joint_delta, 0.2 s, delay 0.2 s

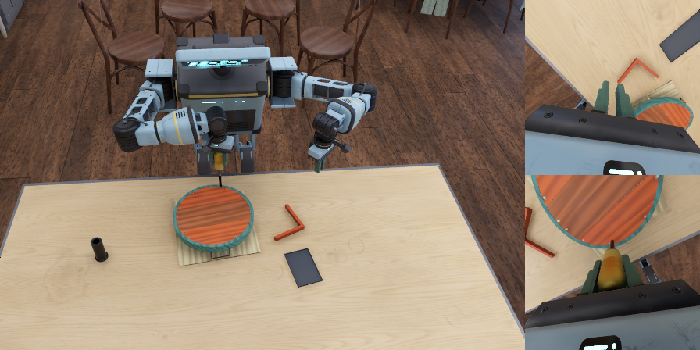R joints 123 20 -81 117 -81 97 -66, 378 -29 228, 0 1 -100, -29 -96 -1, 35. L joints 131 64 -88 110 100 -101 -88, 462 340 255, 0 0 -100, 71 -71 0, 13. Torso joints 389. Base. Camera 1692 -21 1495, -69 8 -71, 10 100 3

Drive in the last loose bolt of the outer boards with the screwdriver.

R490626520556512520433486 L496501498501498504499500 T503 B500500500
